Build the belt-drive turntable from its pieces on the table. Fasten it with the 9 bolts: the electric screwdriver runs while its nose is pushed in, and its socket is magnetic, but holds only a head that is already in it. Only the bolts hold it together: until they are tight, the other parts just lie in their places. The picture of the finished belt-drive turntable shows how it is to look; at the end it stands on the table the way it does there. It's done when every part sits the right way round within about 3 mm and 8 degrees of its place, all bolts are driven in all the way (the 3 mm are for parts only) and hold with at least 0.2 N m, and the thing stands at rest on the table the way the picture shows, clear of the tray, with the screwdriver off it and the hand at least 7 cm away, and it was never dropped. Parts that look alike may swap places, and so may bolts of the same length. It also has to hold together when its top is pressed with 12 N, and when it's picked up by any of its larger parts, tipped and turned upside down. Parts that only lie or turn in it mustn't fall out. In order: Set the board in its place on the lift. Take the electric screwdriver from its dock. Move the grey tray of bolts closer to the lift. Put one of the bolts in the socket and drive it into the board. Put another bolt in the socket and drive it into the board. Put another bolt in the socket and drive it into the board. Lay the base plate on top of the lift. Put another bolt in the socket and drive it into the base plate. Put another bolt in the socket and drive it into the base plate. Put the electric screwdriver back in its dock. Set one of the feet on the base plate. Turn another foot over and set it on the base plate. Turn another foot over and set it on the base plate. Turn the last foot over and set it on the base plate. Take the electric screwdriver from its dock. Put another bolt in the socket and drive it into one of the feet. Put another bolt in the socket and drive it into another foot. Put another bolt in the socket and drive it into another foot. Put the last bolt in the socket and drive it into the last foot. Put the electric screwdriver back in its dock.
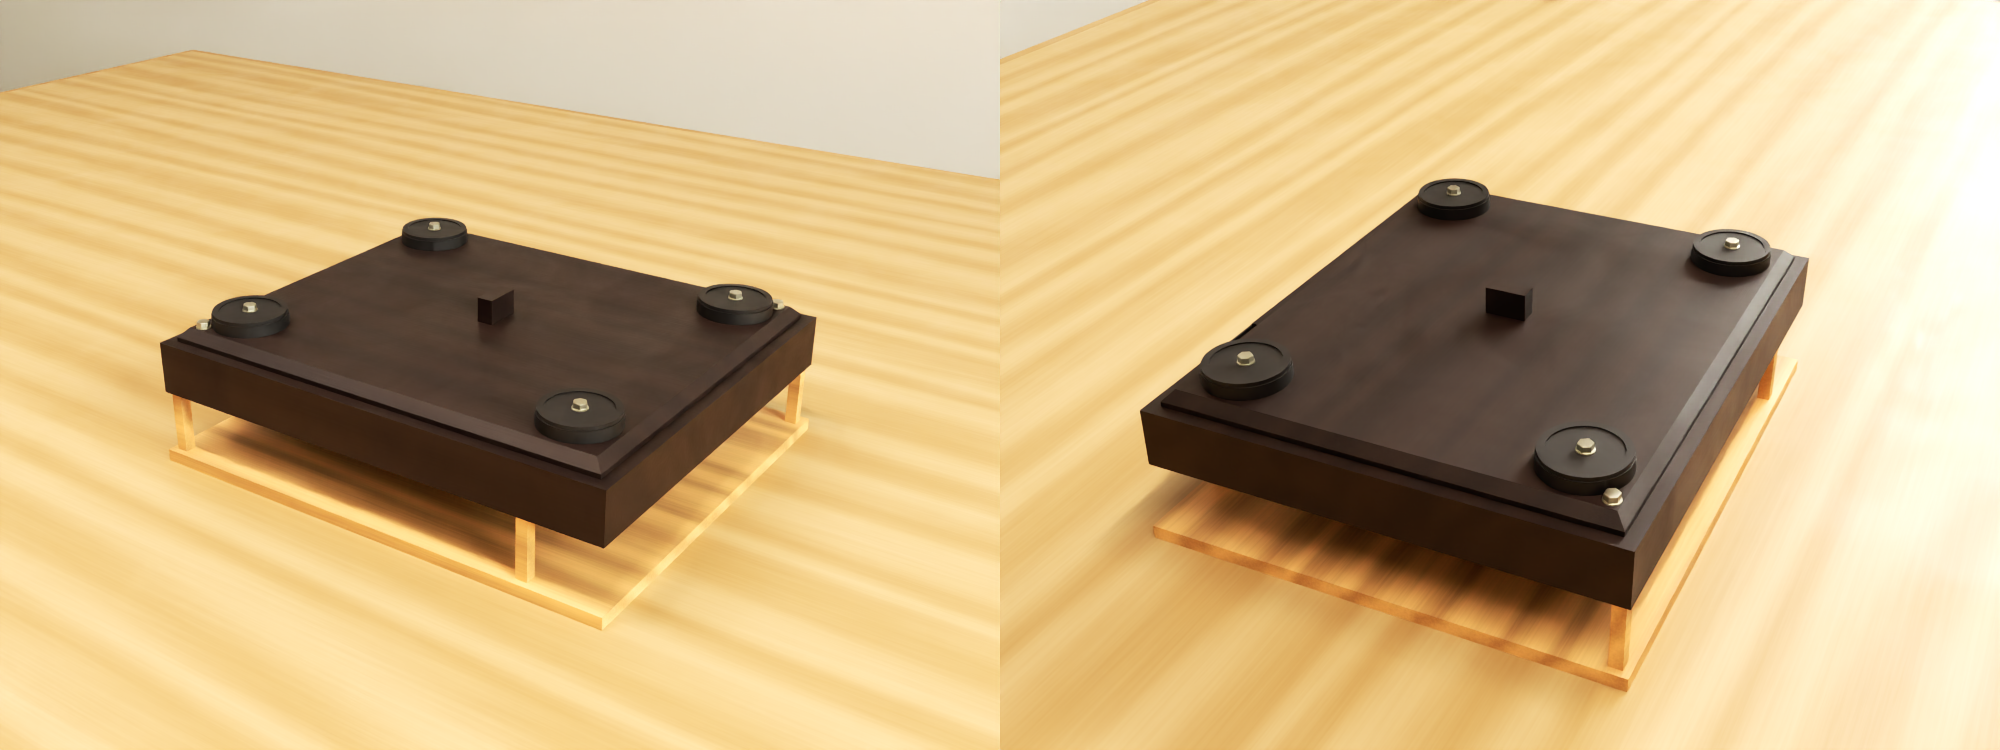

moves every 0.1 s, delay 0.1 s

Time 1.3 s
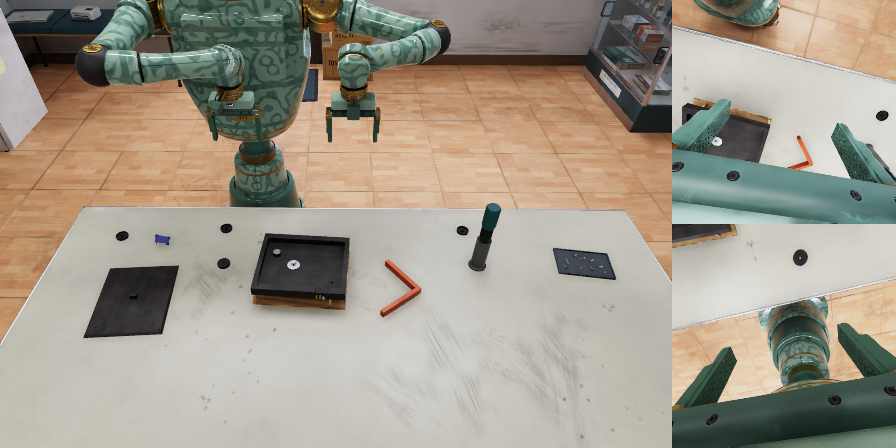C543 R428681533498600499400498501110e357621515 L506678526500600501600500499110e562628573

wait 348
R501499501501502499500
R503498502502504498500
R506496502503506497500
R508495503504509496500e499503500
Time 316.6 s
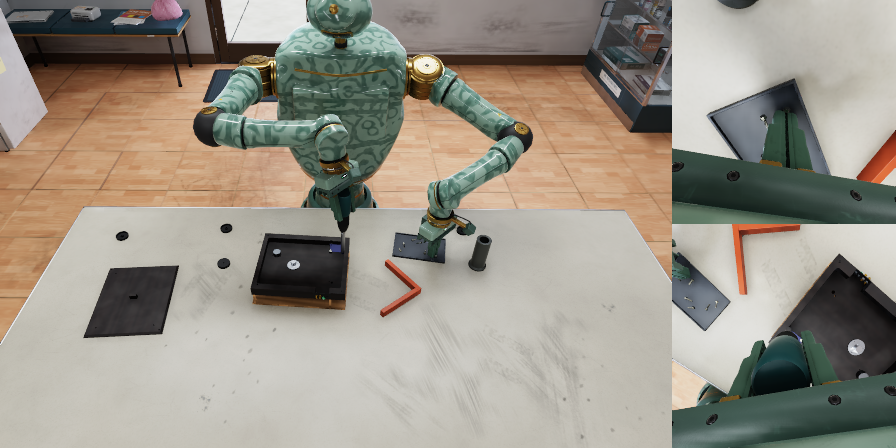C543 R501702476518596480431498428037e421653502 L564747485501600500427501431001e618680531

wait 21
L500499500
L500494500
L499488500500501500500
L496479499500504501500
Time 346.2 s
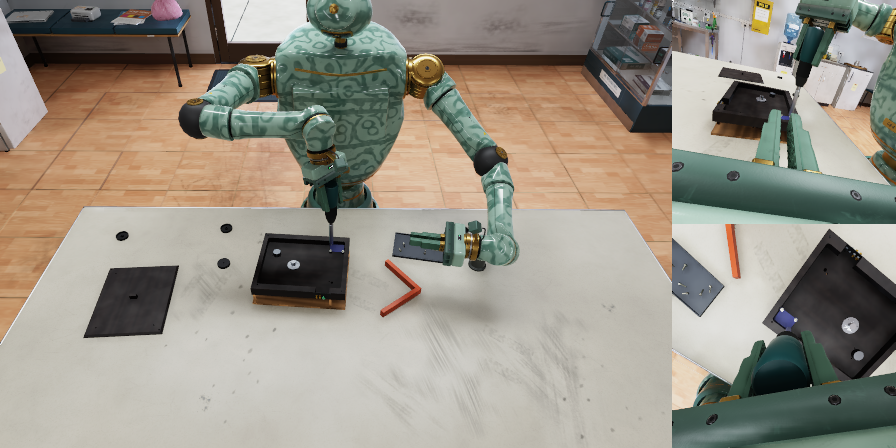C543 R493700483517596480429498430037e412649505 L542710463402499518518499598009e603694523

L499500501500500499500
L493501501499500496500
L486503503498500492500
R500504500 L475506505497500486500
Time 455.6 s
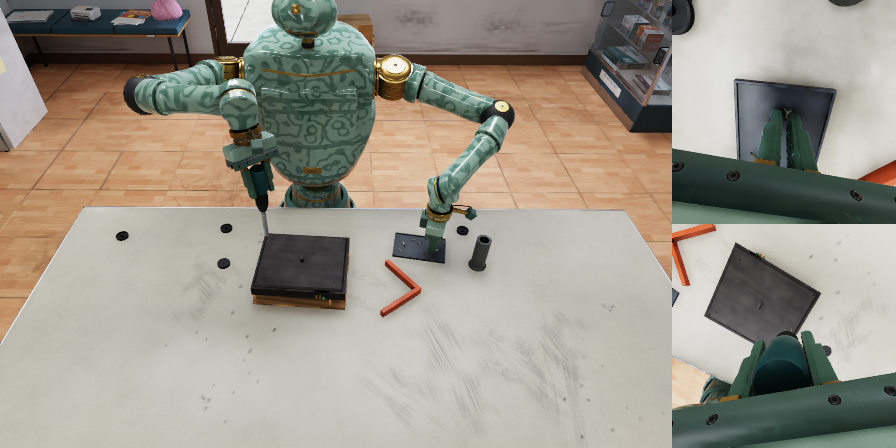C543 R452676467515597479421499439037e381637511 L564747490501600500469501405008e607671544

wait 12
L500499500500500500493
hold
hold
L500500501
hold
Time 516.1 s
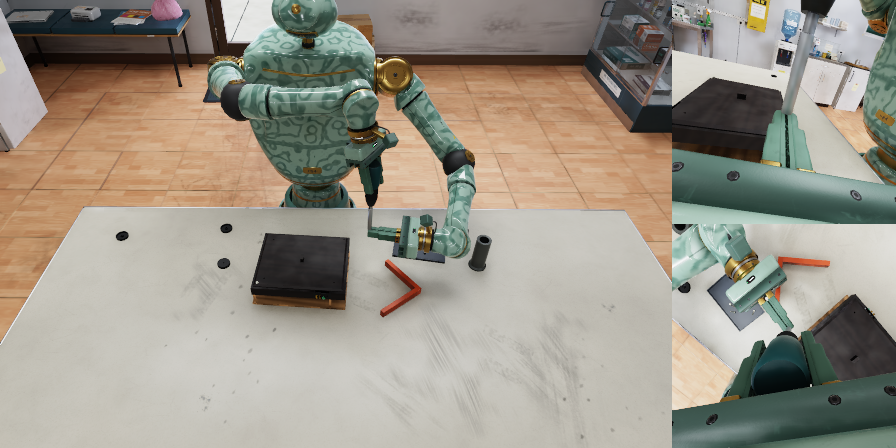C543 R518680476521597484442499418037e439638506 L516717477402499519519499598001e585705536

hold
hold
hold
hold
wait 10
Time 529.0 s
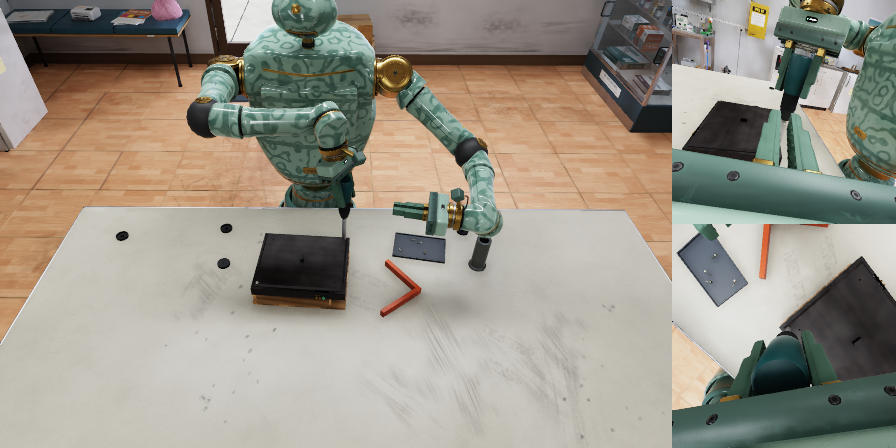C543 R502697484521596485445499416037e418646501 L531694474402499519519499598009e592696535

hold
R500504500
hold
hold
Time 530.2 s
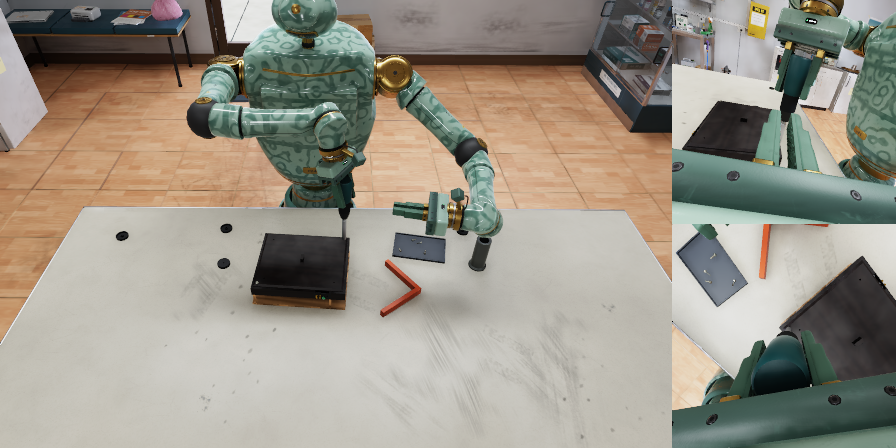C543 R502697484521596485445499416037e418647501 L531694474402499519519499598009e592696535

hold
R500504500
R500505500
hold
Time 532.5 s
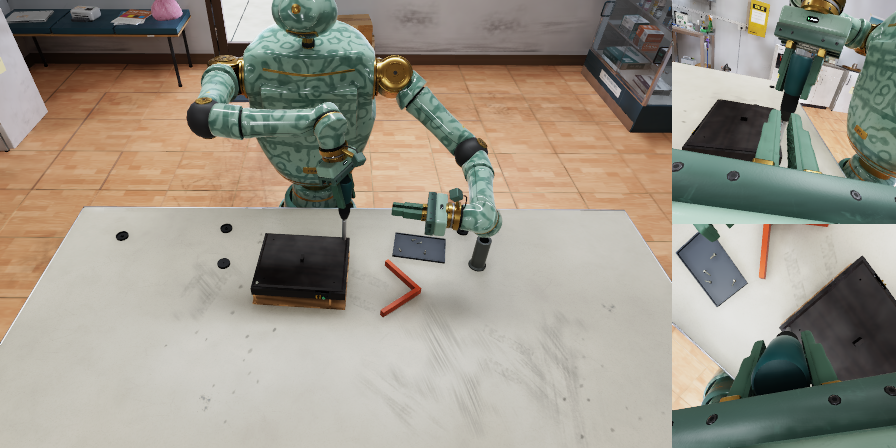C543 R502698484521596485445499416037e418647501 L530695474402501519519499598009e592696535

L473519496496500481500
L464525495495500475500
L460529494494500471500
L459531494494499469500
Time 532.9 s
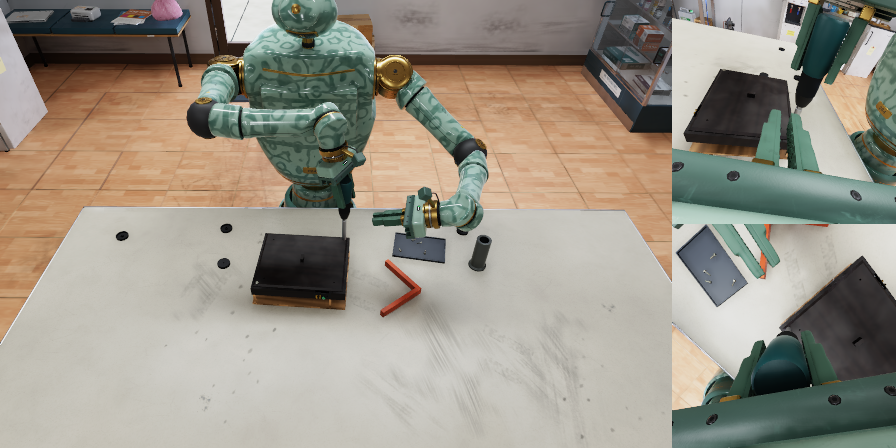C543 R502698484521596485445499416037e418647501 L517704472407532518519500598009e590694531

L460531494494499469500
L467528495495500474500
L474525496495500479500
L483521497497499486500
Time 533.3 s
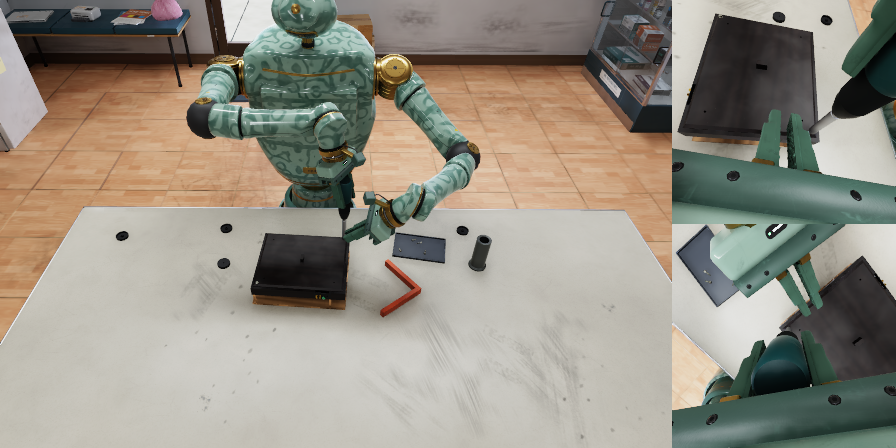C543 R502698484521596485445499416037e418647501 L501717470428568514519500598009e583690521

L491516498498499493500
L497513499499500497500
L498513500500500498500
L499512500
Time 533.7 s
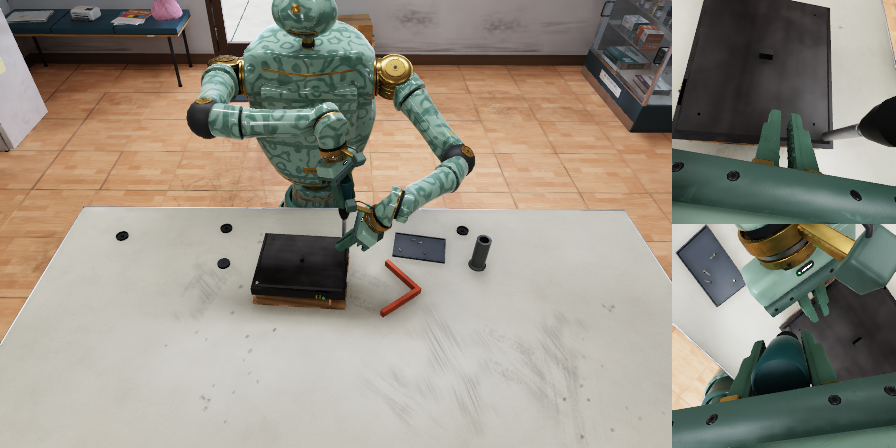C543 R502698484521596485445499416037e418647501 L497724469435575512519500598009e578690518

L500512500
L501511501
L501509501
L500505500
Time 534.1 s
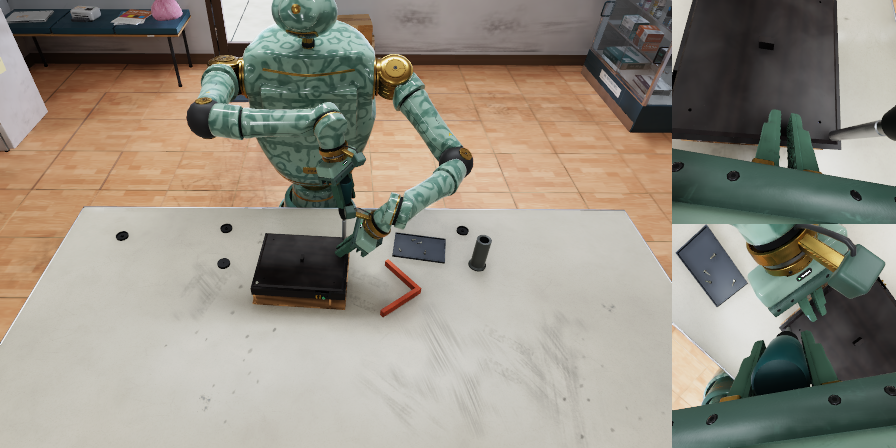C543 R502698484521596485445499416037e418647501 L497729470436576512519500598009e577692518

L500502500
hold
hold
hold
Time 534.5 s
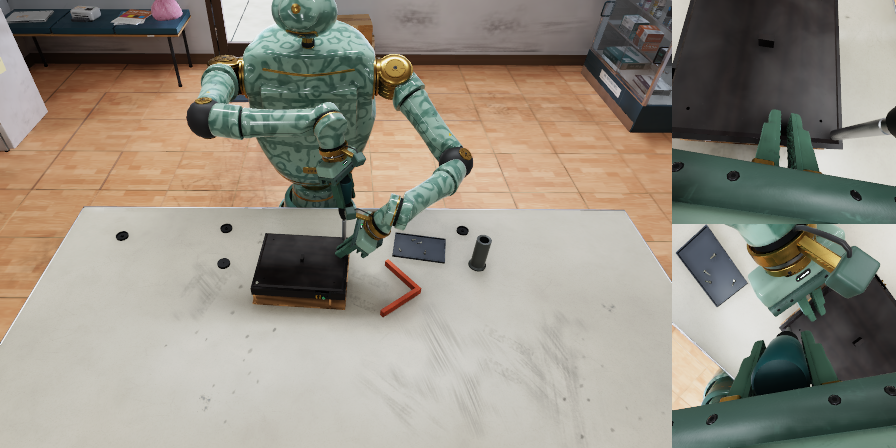C543 R502698484521596484445499416037e418647501 L497729470436576512519500598009e577693519

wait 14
R500503500
R500501500
R500499500
R500498500500499500500
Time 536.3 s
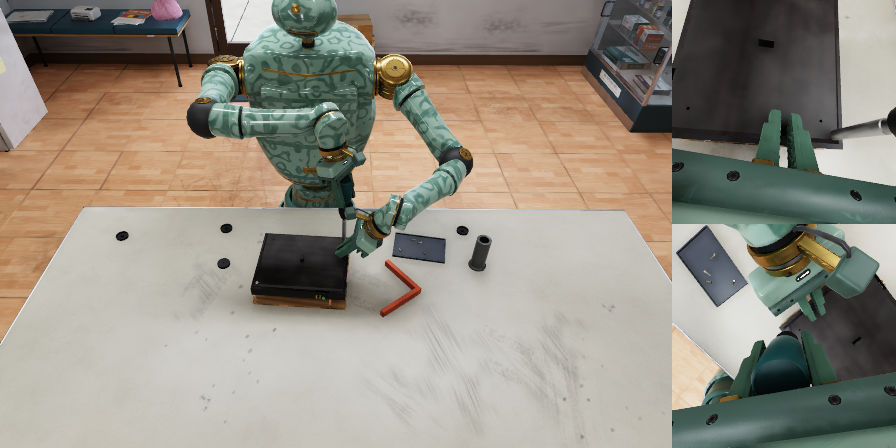C543 R502697484521596484445499416037e419646501 L497729470436575512519500598009e577693519

R500499501500498500500
R500499500500497500500
R500498500
R500496500500499500500
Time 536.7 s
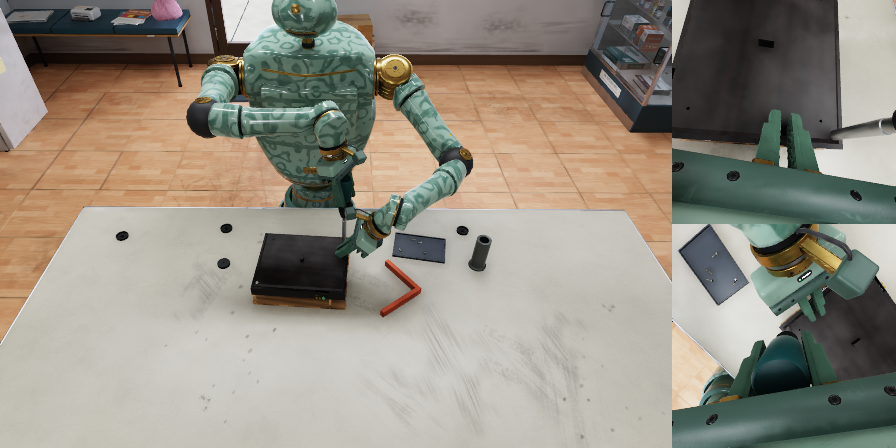C543 R502697484522596485448499415037e418646501 L497729470435575512519500598009e578693519

R500495500
R500494500
R500495500
hold
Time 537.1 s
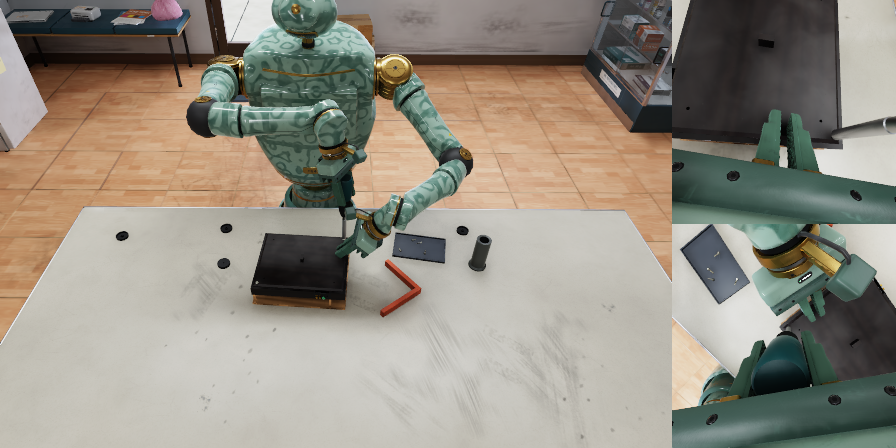C543 R502695484522596485448499414037e418646501 L497729470436575512519500598009e578693519

hold
hold
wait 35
R500496501 L500500500
R500490501 L500495500
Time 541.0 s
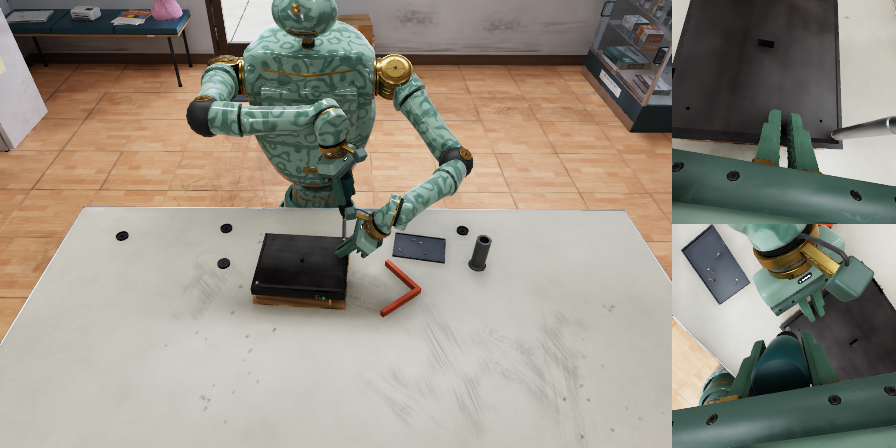C543 R502695484522596485448499414037e419645501 L497729470435575512519500598009e577693519

R499483501 L500487500
R499475500 L500478500
R497470496500502500500 L506475503502497496504
R495468489500505500500 L519479506505490489500
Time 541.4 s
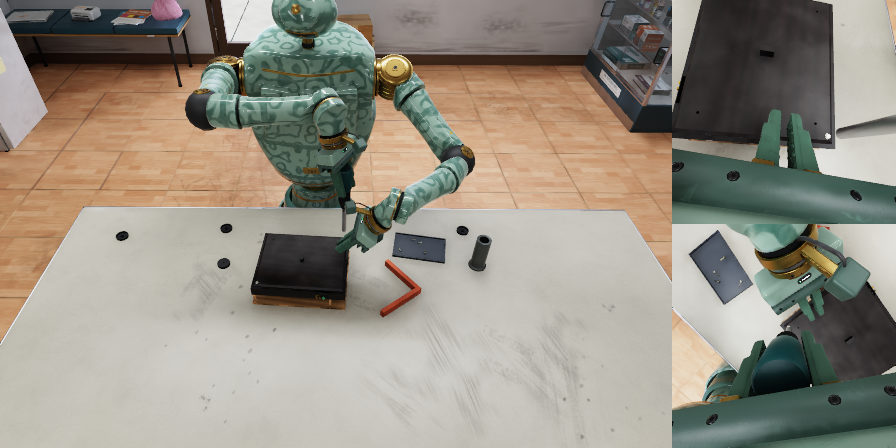C543 R502687483522597485448499415037e419641502 L497723469436576512518500598009e578690518

R495472486500506500500 L531486509508484484511
R496480488500504500500 L539491512509480481500e519483508
R498489493500502500500 L543493512509478480506
R499494497 L544494512507477480500
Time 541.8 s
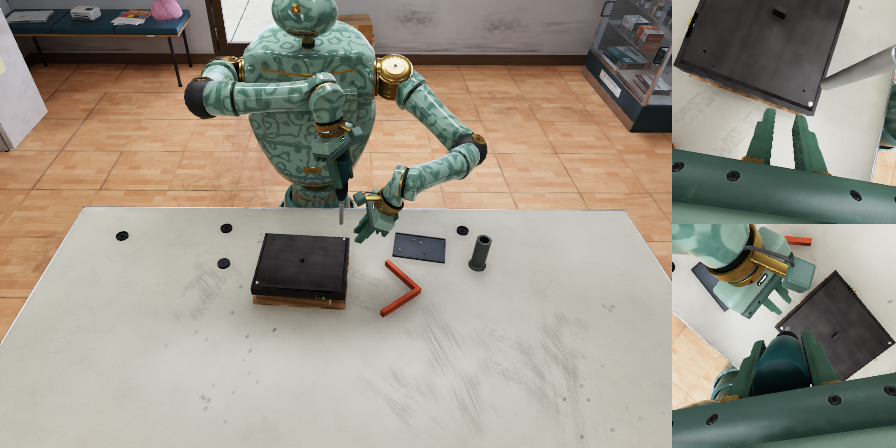C543 R500677478521597484442499418037e419635503 L511717473454588507491487599026e585683519

L544495512506476480507
L544494512504476480500
L543493511503476480505
L540493510501477482500
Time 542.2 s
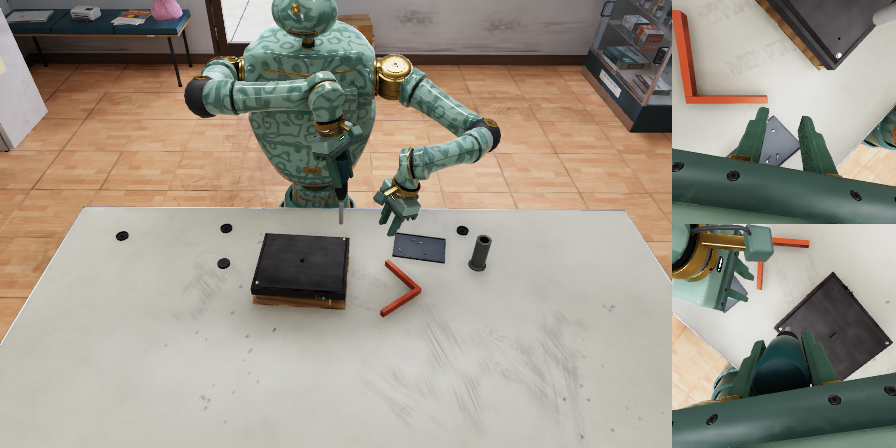C543 R500676478521597484442499418037e419634503 L531715478480598502453489587038e593674524

L533494508500481486500
L522495506499487490500
L513497503500493494500
hold
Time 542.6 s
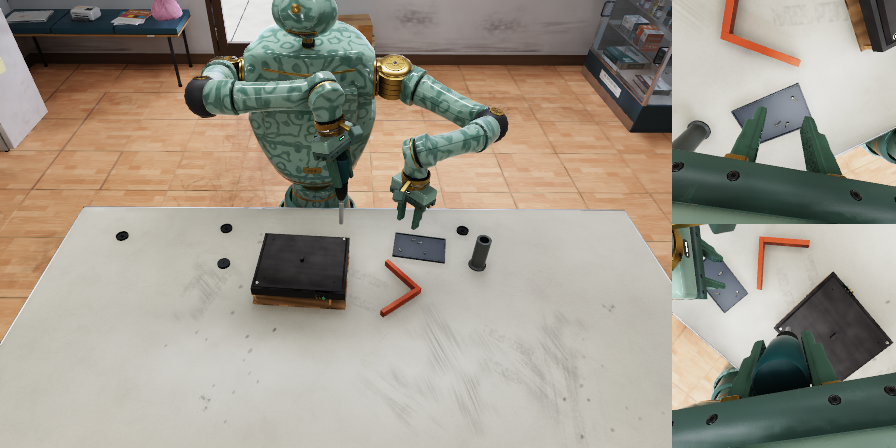C543 R500676478521597484442499418037e419634503 L543713481498600498431500573038e598669528

L501500501500500499505
hold
L500499501500500500497
hold
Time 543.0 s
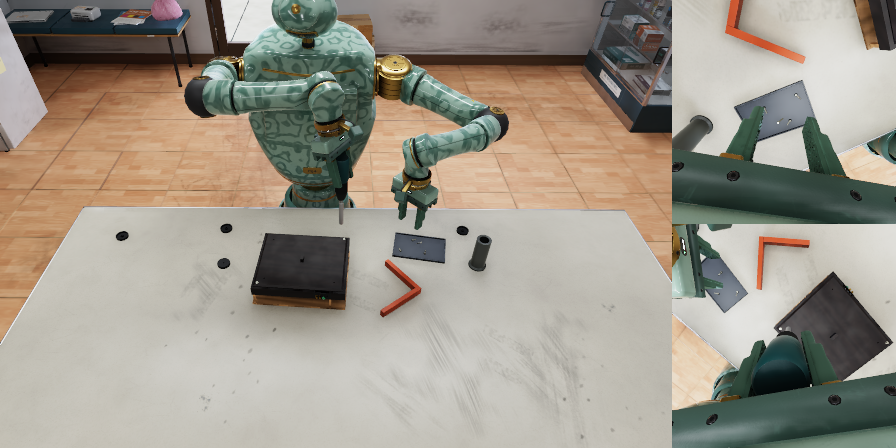C543 R500676478521597484442499418037e419634503 L544713481499600498431501572043e598668528

hold
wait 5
B500503500
B500509500
R501499501 B500516500
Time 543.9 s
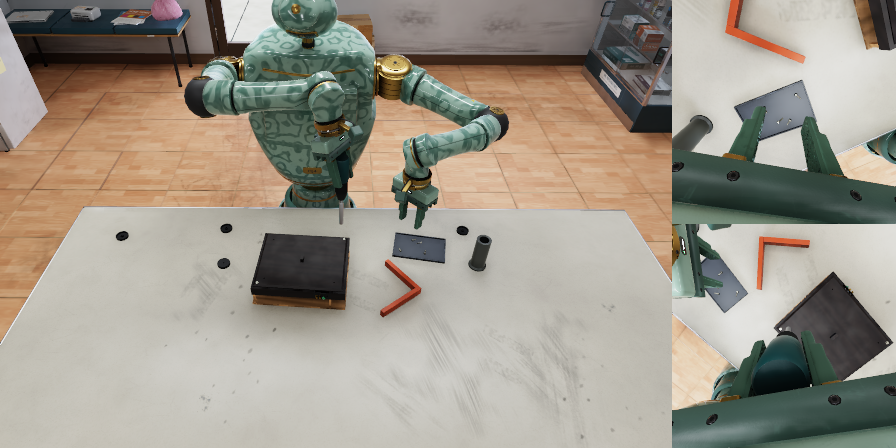C543 R500676478521597484442499418037e420634503 L544712481499600499431501572040e599668528

B500523500
B500530500
B501537499
B501542499
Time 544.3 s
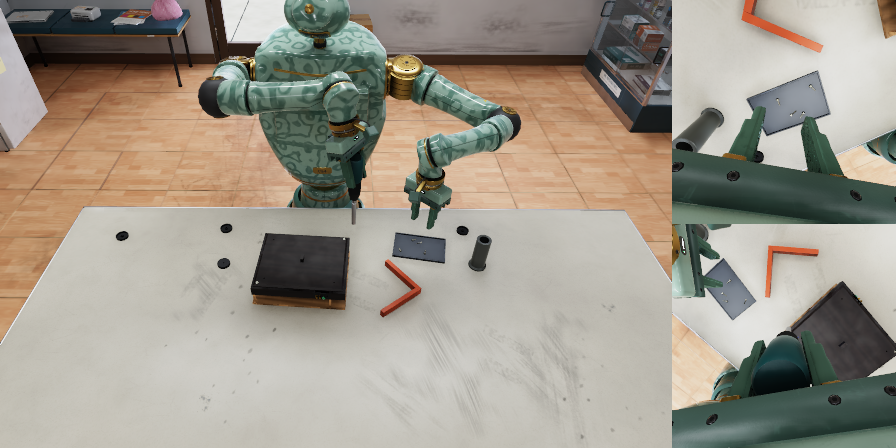C543 R509676477521597484442499418037e429634503 L554712481499600499431501572040e608668528

B500547500
B500551500
B501554500
L500500500 B501556500
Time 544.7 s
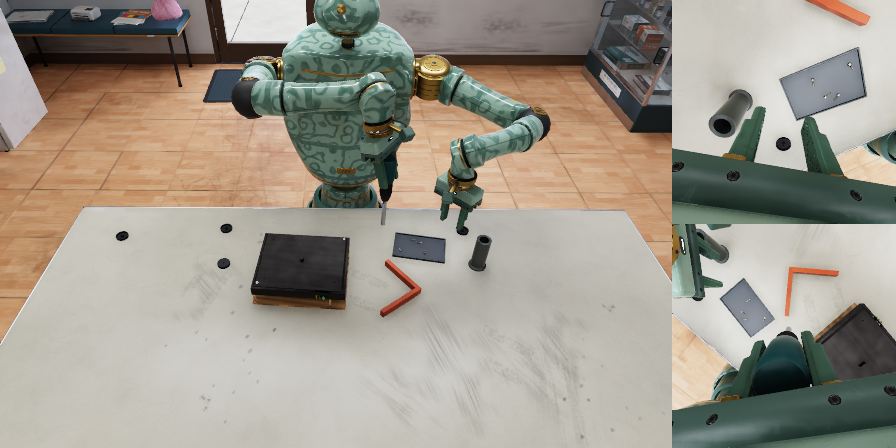C543 R530676477521597484442499419037e449634503 L574712480499600499431501572040e628668527

B501558499
B501558499
B500557500
B500554500
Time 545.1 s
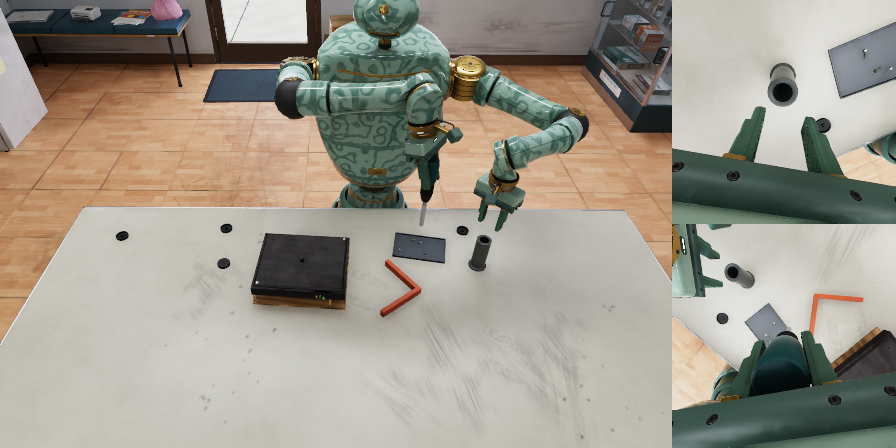C543 R555676476521597484442499419037e474634502 L599713479499600499431500572040e653668526

B501552500
B501549500
B500544500
B500539500
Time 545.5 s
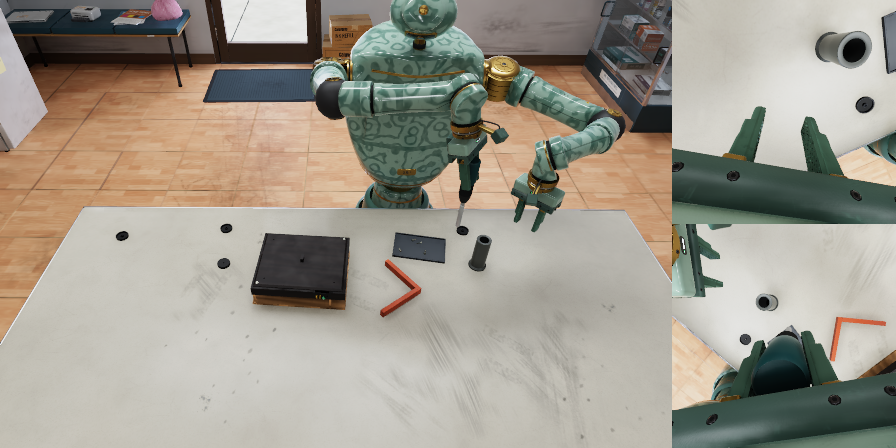C543 R577676475521597484442499419037e497634501 L621713478499600499431500572040e676668525

B500533500
B500526499
B501519499
B501511500
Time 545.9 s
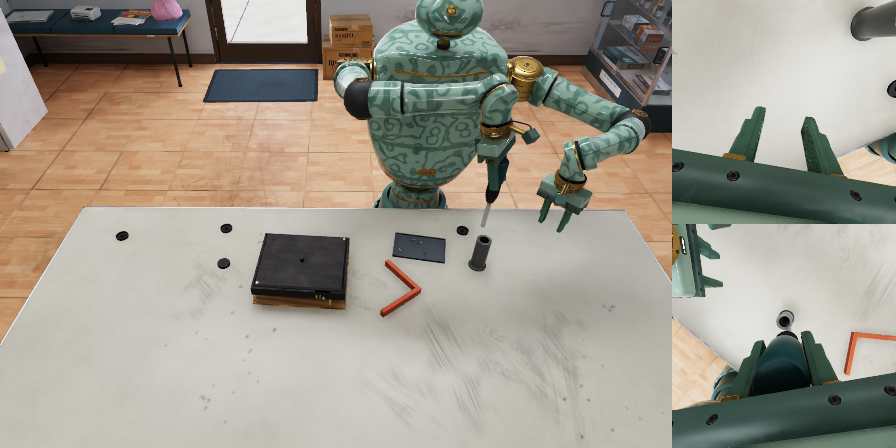C543 R592676475520597484442499419037e511634501 L636713478499600499431500572040e691668525

hold
hold
hold
hold
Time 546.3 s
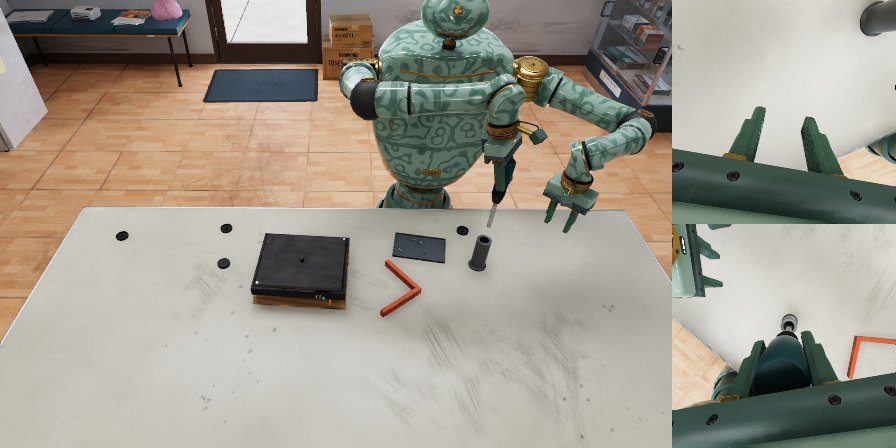C543 R594676474521597484442499419037e514634500 L639713477499600499431500572040e693668524

hold
hold
hold
hold
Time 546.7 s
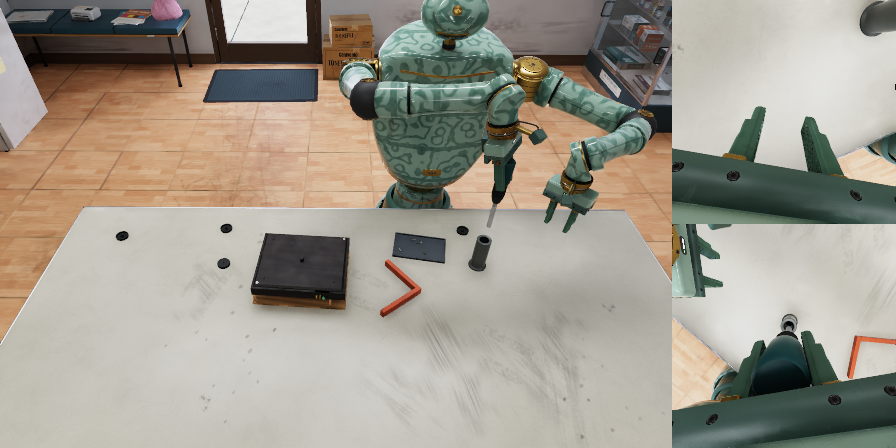C543 R595676474521597484442499419037e514634500 L639713477499600499431500572040e693668524

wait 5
R500499502
R500500504
R500502505
R500507505
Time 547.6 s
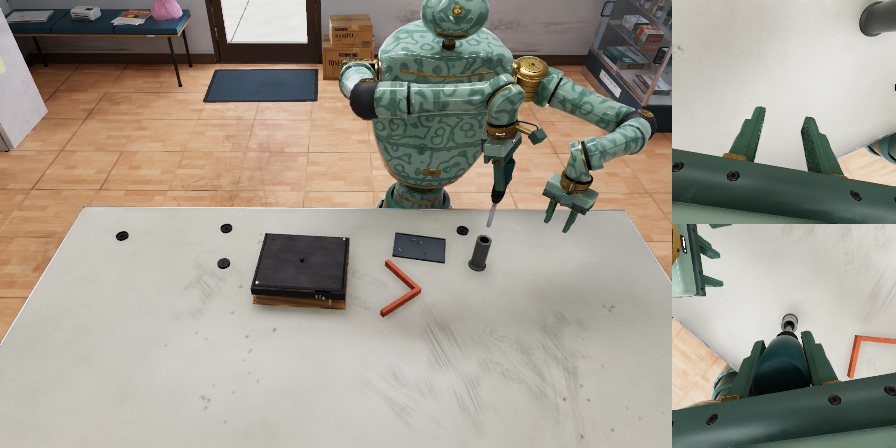C543 R595677475521597484442499419037e514634500 L639713477499600499431500572040e693668524

R500510504
R500508502
R500505502
hold
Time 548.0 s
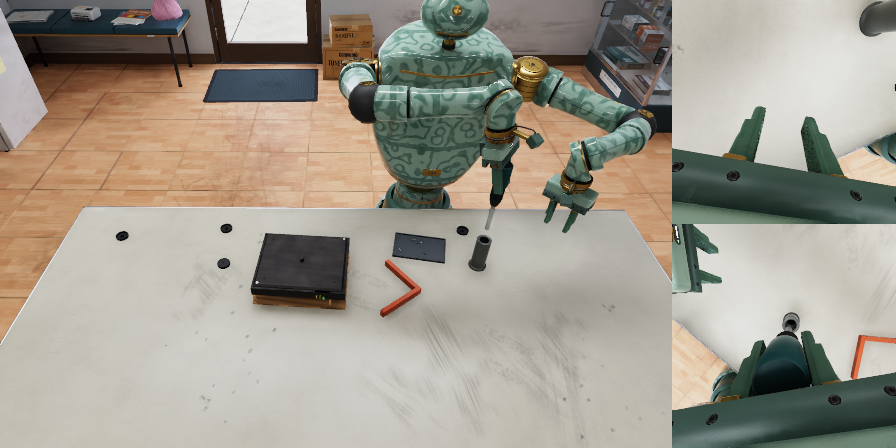C543 R595681476521597484442499419037e514636500 L639713477499600499431500572040e693668524

hold
hold
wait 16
R499499500
R499503499
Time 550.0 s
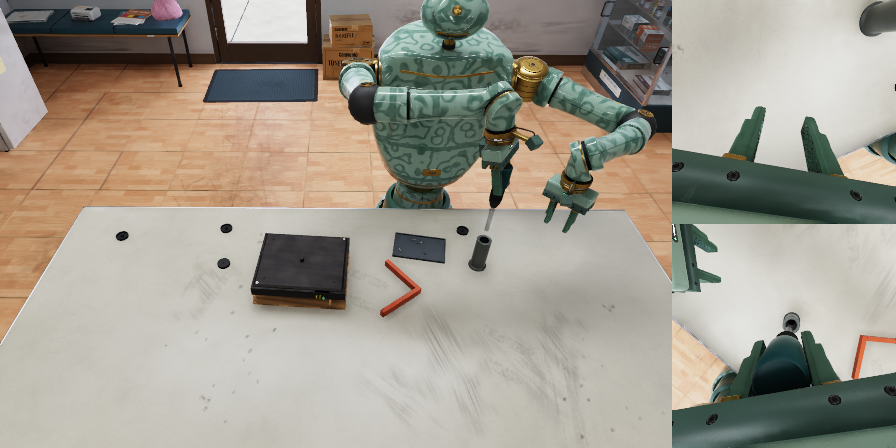C543 R595681476521597484442499419037e513637500 L639713477499600499431500572040e693668524

R500509499
R500516499
R500521498
R500525499
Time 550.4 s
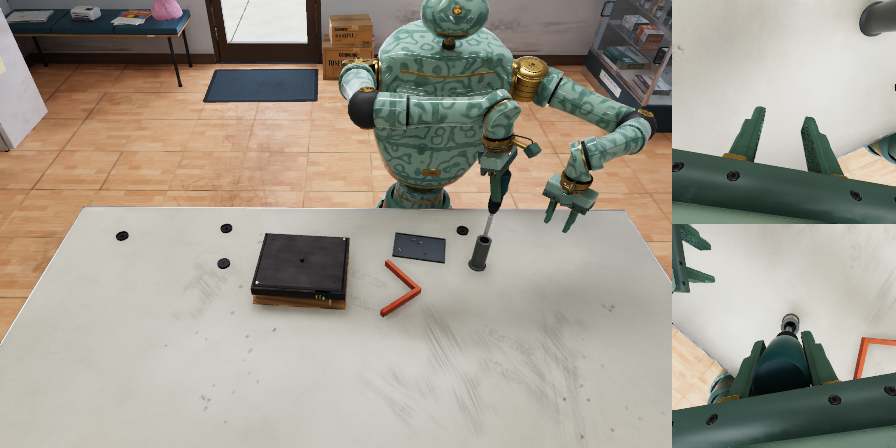C543 R595687475520597484442499419037e513639499 L639713477499600499431500572040e693668524

R499526501
R499526501
R499527500
R500526501
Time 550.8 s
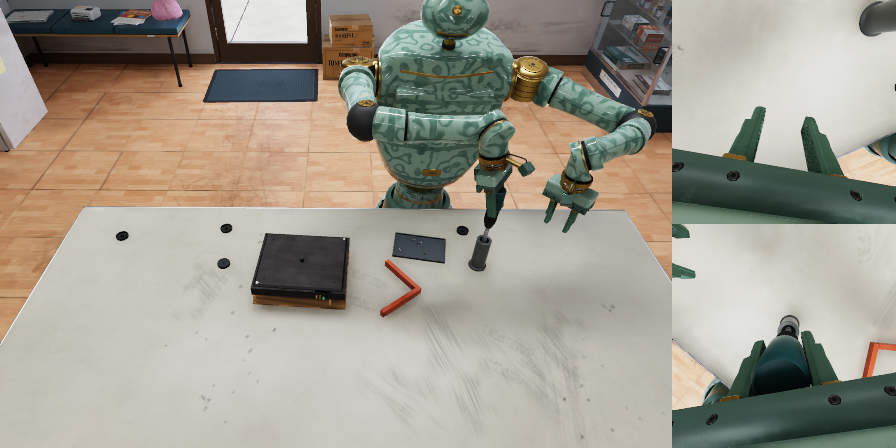C543 R595699475521597484442499419037e513647498 L639713477499600499431500572040e693668524

R500524501
R500518501
R500512501
R500505501
